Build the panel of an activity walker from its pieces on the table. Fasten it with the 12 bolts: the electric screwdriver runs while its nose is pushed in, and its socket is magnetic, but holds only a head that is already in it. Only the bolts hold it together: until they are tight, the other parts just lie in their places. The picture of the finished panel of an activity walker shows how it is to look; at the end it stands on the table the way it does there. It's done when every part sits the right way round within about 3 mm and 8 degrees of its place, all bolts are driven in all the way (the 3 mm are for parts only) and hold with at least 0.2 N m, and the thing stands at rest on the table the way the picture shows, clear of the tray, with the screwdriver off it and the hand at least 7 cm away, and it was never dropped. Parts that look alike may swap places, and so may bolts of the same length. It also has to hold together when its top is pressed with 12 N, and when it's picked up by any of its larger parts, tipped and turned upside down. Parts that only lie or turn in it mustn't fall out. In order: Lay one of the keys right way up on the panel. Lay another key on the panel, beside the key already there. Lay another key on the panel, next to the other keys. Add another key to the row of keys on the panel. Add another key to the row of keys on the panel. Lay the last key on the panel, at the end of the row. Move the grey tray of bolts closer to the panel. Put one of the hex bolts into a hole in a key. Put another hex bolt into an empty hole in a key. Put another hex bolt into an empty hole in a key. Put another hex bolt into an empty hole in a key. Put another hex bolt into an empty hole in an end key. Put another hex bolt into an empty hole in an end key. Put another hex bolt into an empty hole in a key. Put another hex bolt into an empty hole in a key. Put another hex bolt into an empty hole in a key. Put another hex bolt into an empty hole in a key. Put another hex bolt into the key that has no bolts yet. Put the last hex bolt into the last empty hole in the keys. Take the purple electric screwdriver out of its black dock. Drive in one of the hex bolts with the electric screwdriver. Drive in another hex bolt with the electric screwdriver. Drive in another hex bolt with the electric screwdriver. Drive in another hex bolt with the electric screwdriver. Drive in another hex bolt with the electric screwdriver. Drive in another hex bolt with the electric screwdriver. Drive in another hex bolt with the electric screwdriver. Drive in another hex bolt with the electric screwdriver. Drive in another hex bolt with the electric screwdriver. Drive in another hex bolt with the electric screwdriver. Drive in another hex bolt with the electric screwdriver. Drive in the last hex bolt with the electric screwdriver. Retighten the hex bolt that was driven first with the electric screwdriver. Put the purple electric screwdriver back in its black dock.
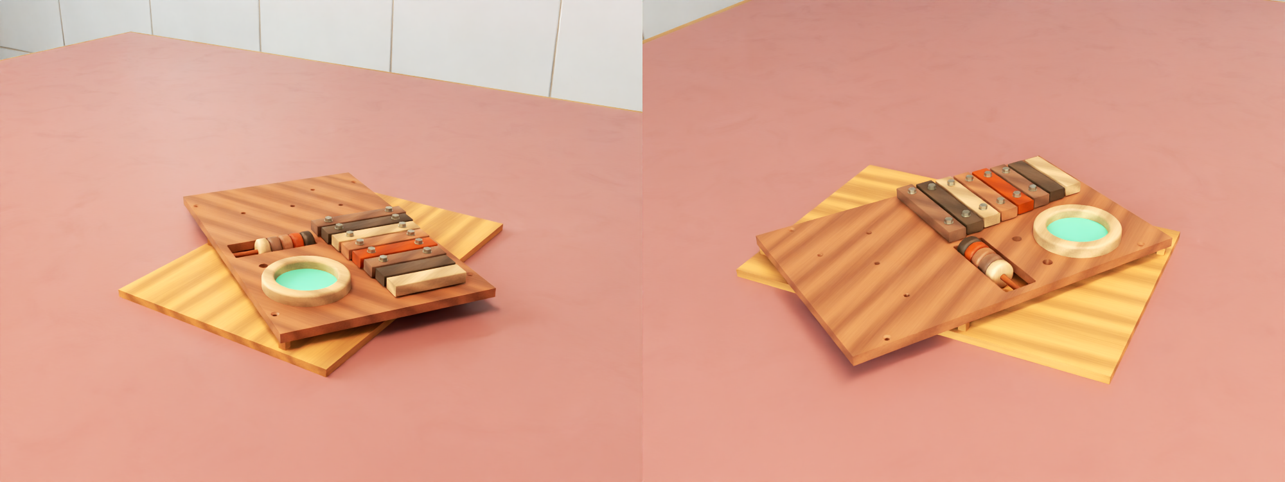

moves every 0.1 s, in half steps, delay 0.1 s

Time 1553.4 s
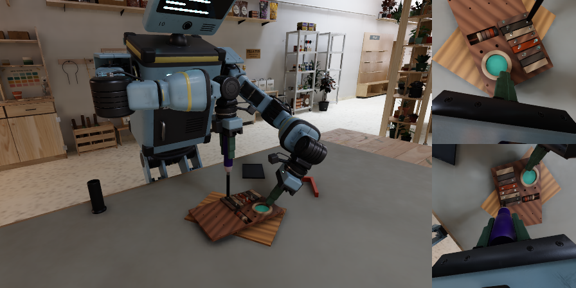C518 R507569435502600502548500412034e436514403 L539607423447584506512501599000e560548496

hold
hold
hold
hold
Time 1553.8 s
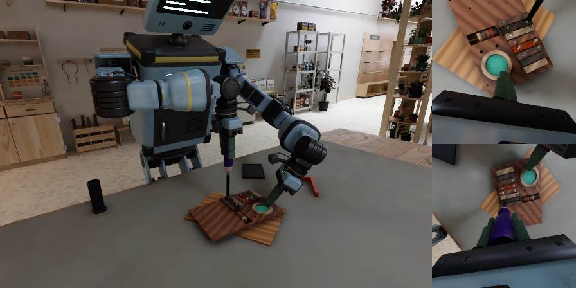C518 R507569435502600502548500412034e436514403 L539607423447584506512501599000e560548496

hold
hold
hold
hold
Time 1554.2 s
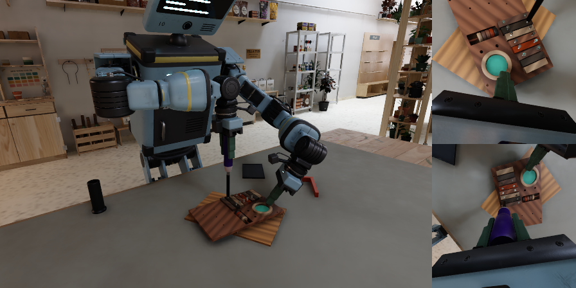C518 R507569435502600502548500412034e436514403 L539607423447584506512501599000e560548496

hold
hold
hold
hold
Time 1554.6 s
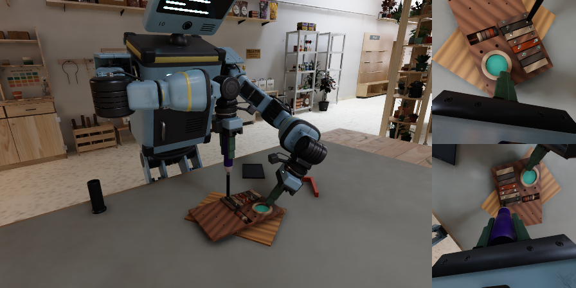C518 R507569435502600502548500412034e436514403 L539607423447584506512501599000e560548496

hold
hold
R500500500
R500502500
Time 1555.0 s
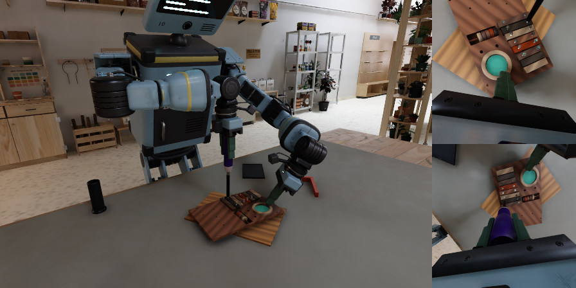C518 R507569435502600502548500412034e436514403 L539607423447584506512501599000e560548496

hold
R502502499
R502506499
R502508499
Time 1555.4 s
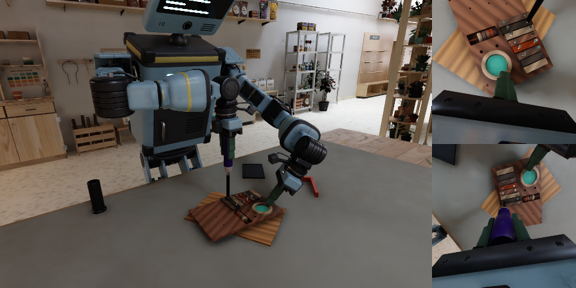C518 R507570435502600502548500412034e436515403 L539607423447584506512501599000e560548496

hold
R500508497
hold
hold
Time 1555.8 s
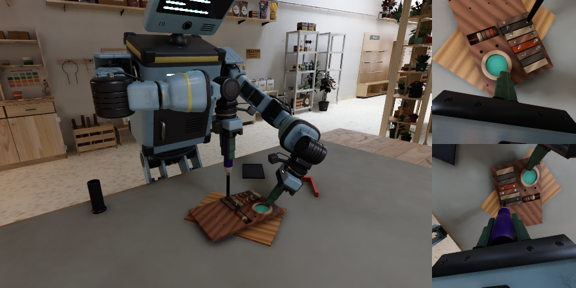C518 R507570435502600502548500412034e436515403 L539607423447584506512501599000e560548496

hold
R502508499
hold
hold
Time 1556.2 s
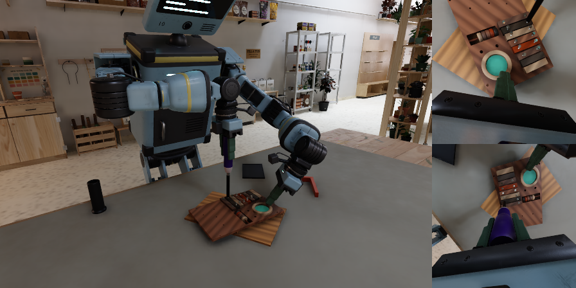C518 R507570435502600502548501412034e436515403 L539607423447585506512501599000e560548496

hold
hold
R500508500
hold
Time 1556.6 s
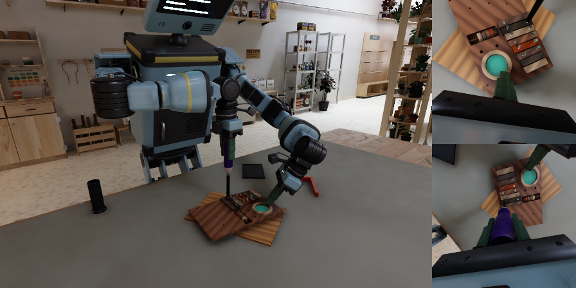C518 R507570435502600502548501412034e436515403 L539607423447585506512501599000e560548496

hold
hold
R500508497
hold
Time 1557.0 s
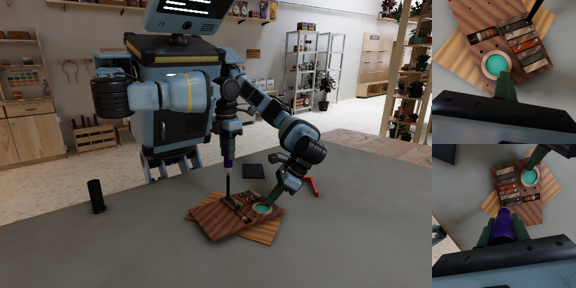C518 R507570435502600501548500412034e436515403 L539607423447585506512501599000e560548496

hold
hold
hold
hold
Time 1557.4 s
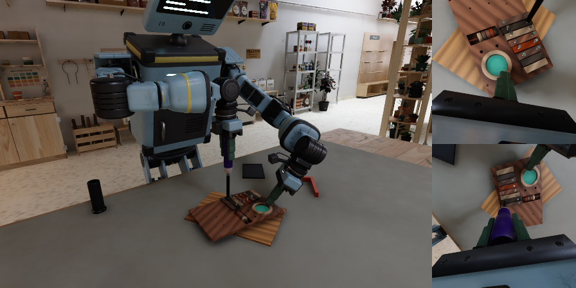C518 R507571435502600502548501412034e435515403 L539607423447585506512501599000e560548496

R502508499
hold
R500508500
hold
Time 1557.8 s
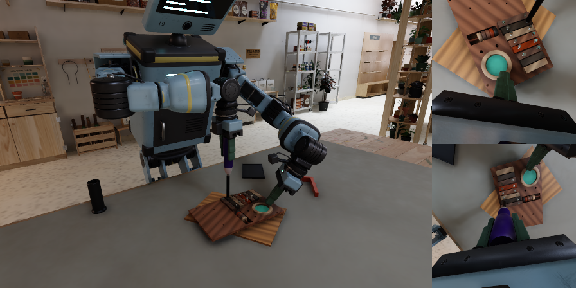C518 R507571435502600502548501412034e436515403 L539607423447585506512501599000e560548496

hold
R502508499
hold
hold
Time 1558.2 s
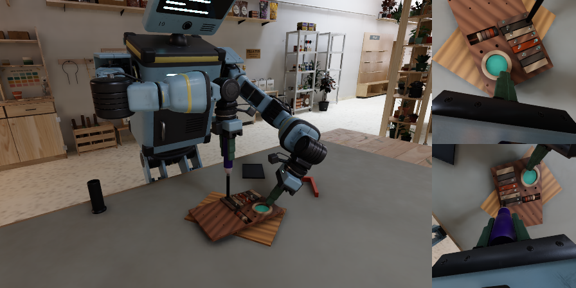C518 R507571435502600502548500412034e436515403 L539607423447585506512501599000e560548496

hold
R500508497
hold
hold
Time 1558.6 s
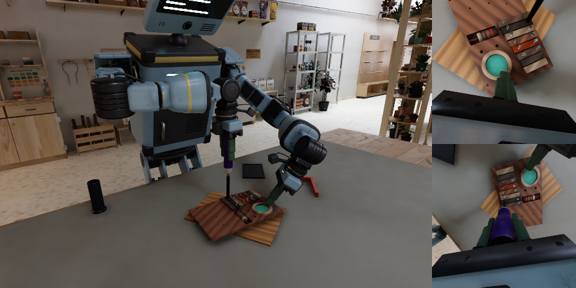C518 R507571435502600502548500412034e436515403 L539607423447585506512501599000e560548496

R500508500
hold
R502508499
hold
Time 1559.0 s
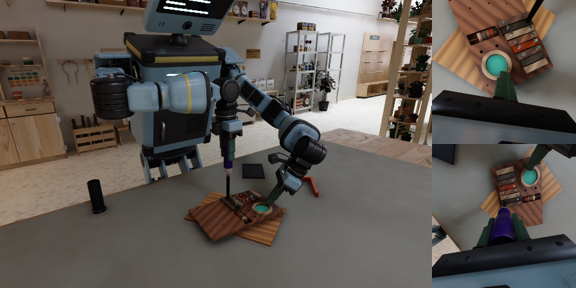C518 R507571435502600502548500412034e436515403 L539607423447585506512501599000e560548496

hold
hold
hold
R500508500
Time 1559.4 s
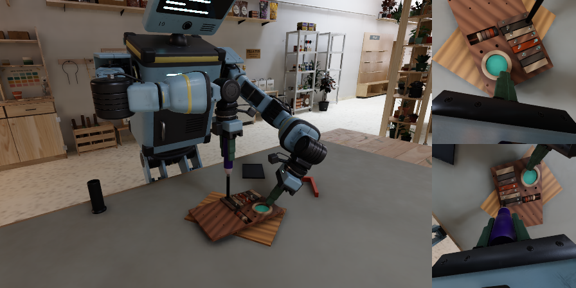C518 R507571435502600502548501412034e436515403 L539607423447585506512501599000e560548496

hold
hold
R502508499
hold
